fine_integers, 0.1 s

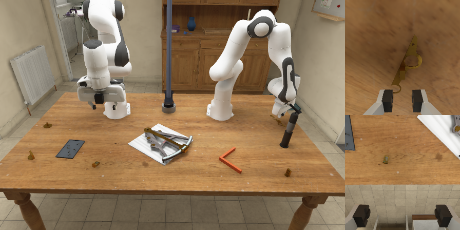R 516 -280 319, 0 0 -100, 0 100 0, 80. L 138 742 57, 0 0 -100, 60 -80 0, 23. Camera 1387 28 822, -85 0 -53, -1 100 1
51564,-28002,31888,-24,-31404,-15,8000,13787,74211,5719,-29790,-9953,-30,2270

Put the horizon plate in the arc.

51562,-28010,31893,-25,-31403,-15,8000,13707,74231,3212,-29826,-9863,-36,1959
